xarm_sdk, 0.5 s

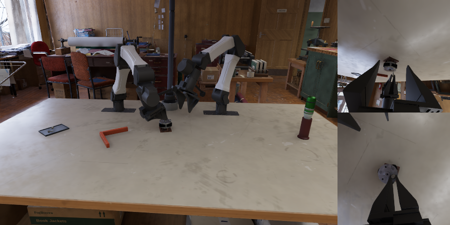R 341 4 74, -28 28 -92, 78 62 -5, 11. L 236 97 82, 36 -39 -85, 76 65 2, 68. Camera 1361 104 476, -94 -8 -35, -8 100 0
right.set_servo_cartesian([340.7, 4.2, 74.0, -177.0, -23.5, 127.6])
right.set_gripper_position(122)
left.set_servo_cartesian([236.2, 97.0, 82.2, 178.7, 31.8, 129.9])
left.set_gripper_position(770)

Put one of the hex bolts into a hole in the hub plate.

right.set_servo_cartesian([342.1, 3.5, 71.9, -176.6, -23.3, 126.5])
right.set_gripper_position(89)
left.set_servo_cartesian([236.2, 97.0, 82.2, 178.7, 31.9, 129.9])
left.set_gripper_position(776)
